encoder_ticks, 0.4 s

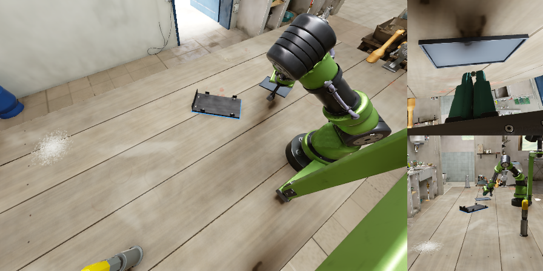R joints -57 52 -71 143 -20 -13 94, 333 -173 62, 38 -65 -65, 86 50 0, 6. Camera 37 463 531, 43 -28 -85, -55 -84 0
1400,2645,1238,3669,1821,1901,3118,6

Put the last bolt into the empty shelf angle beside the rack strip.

1405,2426,1187,3694,1583,1801,3001,4
